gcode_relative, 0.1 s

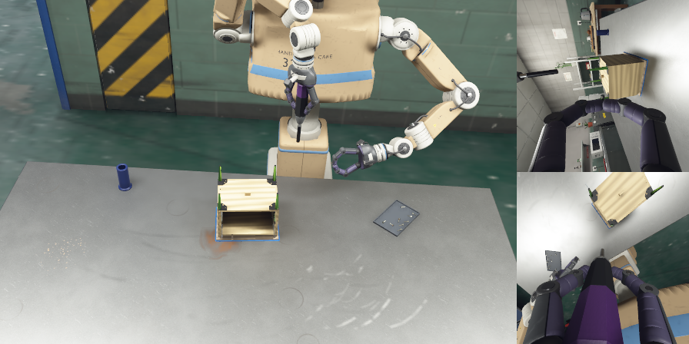R 293 -42 415, 0 2 -100, -58 -81 -1, 26, tips 0 -26 146, 0 17 146. L 299 80 195, 23 -95 -19, 0 19 -98, 0, tips 0 7 130, 0 -6 130. Base. Camera 1726 -138 1416, -75 -1 -66, -4 100 3

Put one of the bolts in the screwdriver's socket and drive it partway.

T1 G91 G1 X0.1 Y-0.4 Z-0.7 A-0.1 B-0.1 C6.1 S11.6
T2 G91 G1 X-1.1 Y-12.1 Z7.3 A-3.2 B6.7 C1.3 S0.0
